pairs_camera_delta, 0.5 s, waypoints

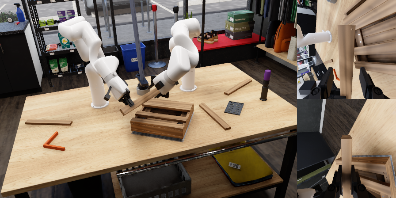R -104 20 1443, 58 81 -7, -49 42 76, 15. L 35 -44 1486, -49 43 76, 59 81 -7, 53. Camera 946, -6 -87 -49

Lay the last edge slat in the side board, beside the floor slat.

R: position x=+2 y=-2 z=-3 rotation rx=+0.1 ry=+0.0 rz=-0.1 grip=-15 | L: position x=+0 y=+0 z=+1 grip=+3
